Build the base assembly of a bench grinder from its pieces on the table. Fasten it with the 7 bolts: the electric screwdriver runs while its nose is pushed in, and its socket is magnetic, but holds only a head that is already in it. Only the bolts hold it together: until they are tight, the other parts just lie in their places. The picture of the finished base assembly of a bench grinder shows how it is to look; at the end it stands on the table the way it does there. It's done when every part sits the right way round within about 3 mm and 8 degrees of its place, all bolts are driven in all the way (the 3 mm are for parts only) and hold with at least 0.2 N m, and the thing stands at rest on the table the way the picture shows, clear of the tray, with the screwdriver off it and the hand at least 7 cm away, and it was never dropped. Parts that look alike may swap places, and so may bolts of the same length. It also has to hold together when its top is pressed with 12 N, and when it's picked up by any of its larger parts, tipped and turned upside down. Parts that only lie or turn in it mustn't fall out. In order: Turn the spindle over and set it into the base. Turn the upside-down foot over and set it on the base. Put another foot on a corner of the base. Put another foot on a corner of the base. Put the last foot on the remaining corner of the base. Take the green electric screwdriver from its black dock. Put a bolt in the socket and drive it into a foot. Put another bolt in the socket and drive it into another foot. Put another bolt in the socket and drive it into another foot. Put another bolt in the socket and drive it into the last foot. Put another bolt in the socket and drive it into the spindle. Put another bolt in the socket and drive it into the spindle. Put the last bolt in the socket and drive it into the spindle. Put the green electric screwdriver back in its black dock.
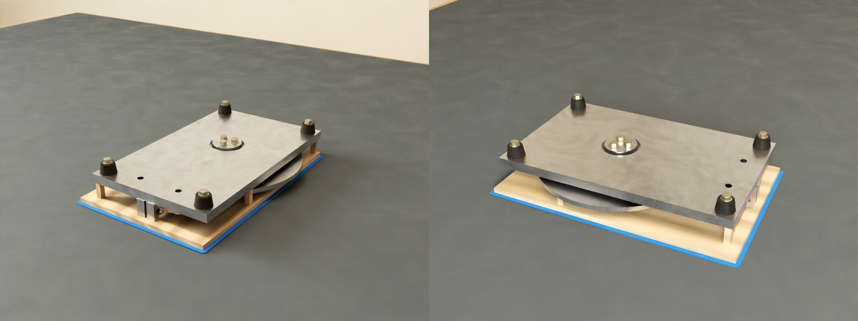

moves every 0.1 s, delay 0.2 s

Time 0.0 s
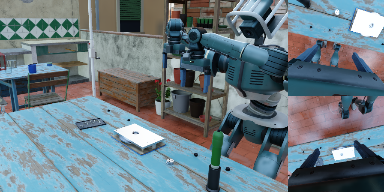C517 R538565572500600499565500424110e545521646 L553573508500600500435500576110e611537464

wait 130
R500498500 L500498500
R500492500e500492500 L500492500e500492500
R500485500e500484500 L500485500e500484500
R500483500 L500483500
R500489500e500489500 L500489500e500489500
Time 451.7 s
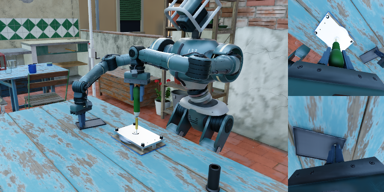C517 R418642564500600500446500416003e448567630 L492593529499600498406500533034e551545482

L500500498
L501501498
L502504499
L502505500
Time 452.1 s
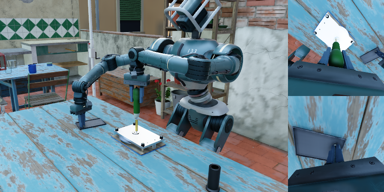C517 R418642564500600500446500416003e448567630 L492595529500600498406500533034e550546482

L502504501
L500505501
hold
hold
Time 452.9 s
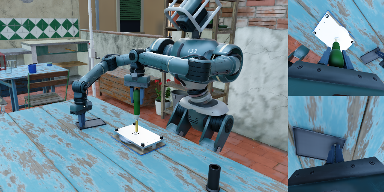C517 R418642564500600500446500416003e448567630 L493596529499600498406500533034e551547482

hold
Le499507500
L500504499
hold
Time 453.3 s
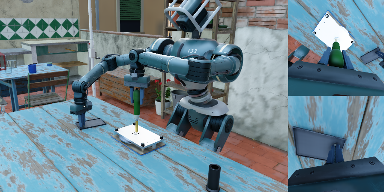C517 R418642564500600500446500416003e448567630 L492597529499600499406500533034e551547482

L501504499
L501504499
hold
L500505499
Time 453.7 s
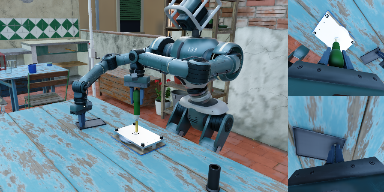C517 R418642564500600500446500416003e449566629 L492597529499600499406500533034e551549482

hold
hold
hold
L501504499
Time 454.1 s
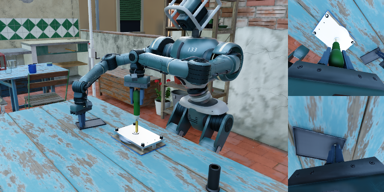C517 R418642564500600500446500416003e449566629 L492597529499600499406500533034e551549482

L501505499
hold
hold
hold
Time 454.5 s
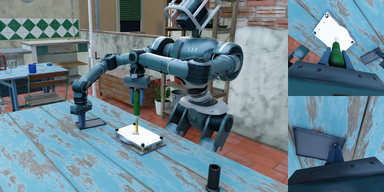C517 R418642564500600500446500416003e449566629 L493597529499600499406499533034e551549482

hold
L500505499
hold
hold
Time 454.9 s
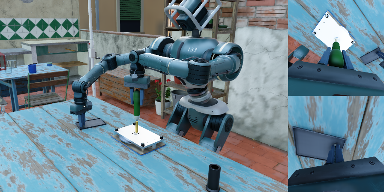C517 R418642564500600500446500416003e449566629 L493598529499600499406499533034e551549482

hold
hold
L501505499
hold
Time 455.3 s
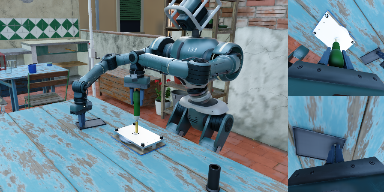C517 R418642564500600500446500416003e449566629 L492598529499600499406500533034e551550482

hold
hold
hold
L500505499
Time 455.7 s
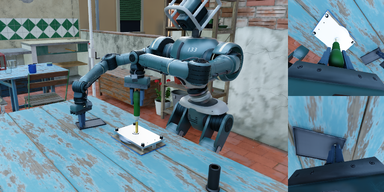C517 R418642564500600500446500416003e449566629 L493598529499600499406499533034e551550482

hold
hold
hold
hold
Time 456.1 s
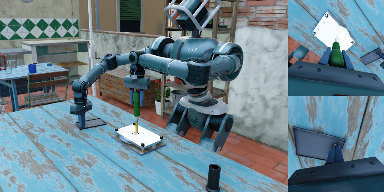C517 R418642564500600500446500416003e449566629 L492598529499600499405499533034e551550482

hold
L501505499
hold
hold
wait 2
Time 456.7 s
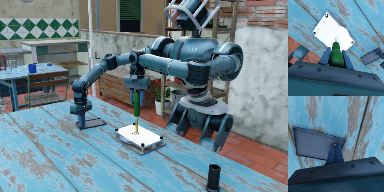C517 R418642564500600500446500416003e449566629 L492599529499600499406499533034e551550482

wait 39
L500504499
R500494499 L500497499
R500487498 L500488499
R506479492494502496500 L491479496
R516475484487505491500 L479470492
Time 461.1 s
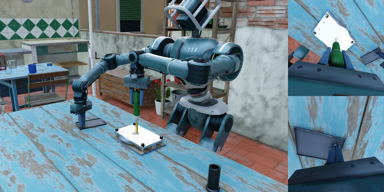C517 R418640563500600500446500416003e449565629 L492597529499600499406500533034e551549482

R527479476479508484500 L466470489
R536486470474510479500 L458473485
R539488468472511476500 L456476483
R539486468471511474500 L460477484
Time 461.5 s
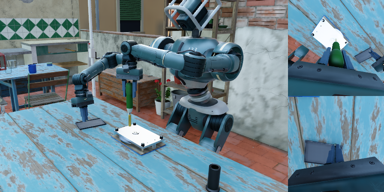C517 R426631555514596476438490422003e449564634 L482586525500600498406501533034e546544486

R539486468472510473500 L468481487
R539487468473509472500 L478487491
R540486468473507471500 L488493495
R539484471474506471500
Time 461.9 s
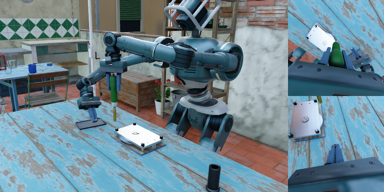C517 R442625541538568437423486438003e452573642 L466578520500600498406501533034e537538498

R535485473478505474500
R531488474482503478500
R522493478489501487500
R514497484495500495500
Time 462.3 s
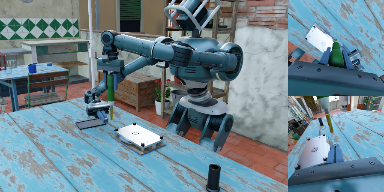C517 R457619528550523416414497448003e458588642 L464577519499600498406500533034e536537500

R507499491
R503500496
hold
R500500500
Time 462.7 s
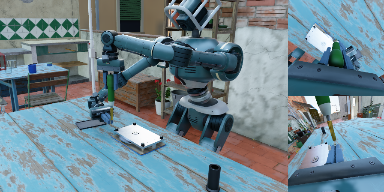C517 R462618522551513415414500449003e462595637 L464577519499600498406500533034e536537500

hold
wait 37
R502501497e498498498
R505502493
R506501492
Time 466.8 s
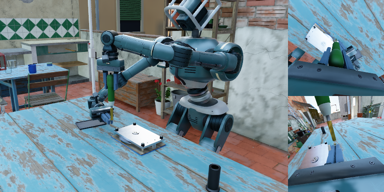C517 R462618522551513415414500449003e462595637 L464577519499600498406500533034e536537500

R506500493
R505498495
R502496497
R500496499
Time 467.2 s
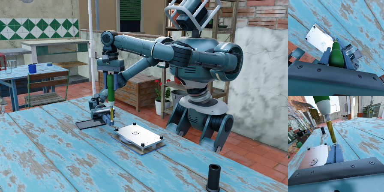C517 R464618519551513415414500449003e461595635 L464577519499600498406500533034e536537500

R500497501
hold
hold
R500499500
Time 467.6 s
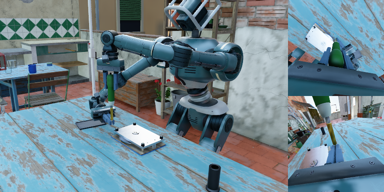C517 R464617518551513415414500449003e461594635 L464577519499600498406500533034e536537500

R499498499
R500498499
R501497499 L500500500
R502497500
R501496501
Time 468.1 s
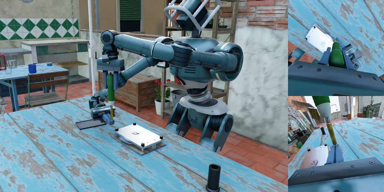C517 R464617518551514415414500449003e461594634 L464577519499600498406500533034e536537500

R500496501
R498496500
R499496500
R500496499
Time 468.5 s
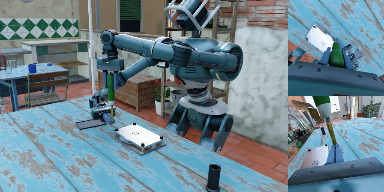C517 R465616519551514415414500449003e461594635 L464576519500600498406501533034e535537501

R501496499
hold
hold
hold
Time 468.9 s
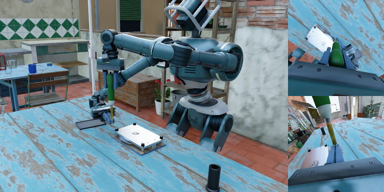C517 R464616518551514415414500449003e460594635 L464576519500600498406500533034e536536501

hold
R500499500
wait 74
R500499500499500500515
R500499500499500500512
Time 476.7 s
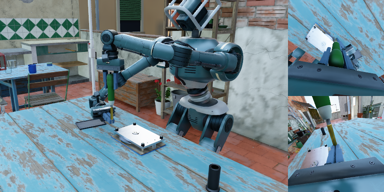C517 R464615518551514415414500449003e461594635 L464576519500600498406500533034e536537501

hold
hold
R500502501
R496501506
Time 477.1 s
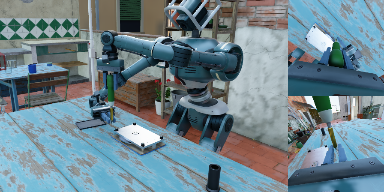C517 R464615518551513415414499449015e461594635 L464577519500600498406500533034e536537500

R492500513502500500535
R488500525509500505500
R485501536517500511500
R485502542525500517500 L506500503
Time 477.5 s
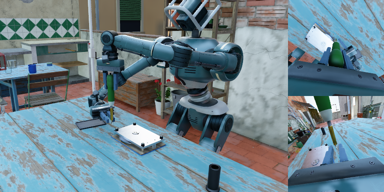C517 R462615522551515415414500449023e460593637 L464577519499600498406500533034e536537500

R486504545531499520500 L513502506
R485503548533499521500 L524506512
R483502552534500522500 L533509517
R482500554534500522500 L539512520
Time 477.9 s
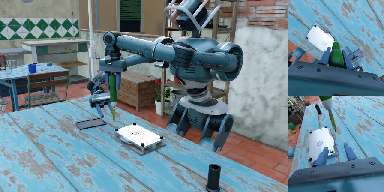C517 R457616540542558430414500448050e454574649 L468578521499600498406500533034e537538498

R482499554534500522500 L541514520
R482499552532500521500 L537515518
R483497549530500520500 L531514514
R487497539524500515500 L520514509
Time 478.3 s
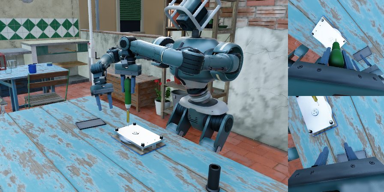C517 R450616563519593468414500449050e452559655 L485584528499600498406500533034e545541488

R492498526517499510500e498491494 L509514504
R497500513510499505500 L502509501e500509499
L500503500
R501501500501500501500
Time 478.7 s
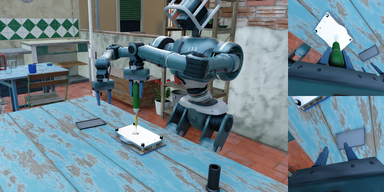C517 R446614578501600498414500449050e451555654 L492590531499600498406500533034e549545484

hold
hold
hold
hold
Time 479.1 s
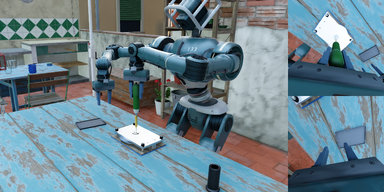C517 R446615578499600500414499449050e451554653 L492590531499600498406500533034e548546484

hold
hold
hold
hold
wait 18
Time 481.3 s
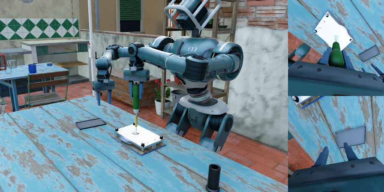C517 R446615578499600500414500449050e451555653 L492590531499600498406500533034e548546484

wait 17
L500500501
L500502503
L501503504
L500503503
L500502501
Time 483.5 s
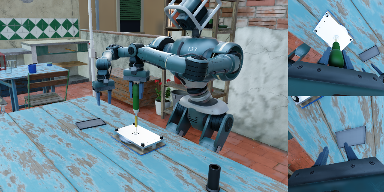C517 R446615578499600500414500449050e451555653 L492591532499600498406500533034e548547484

L500502500
L500502500
L500503499
L500504499
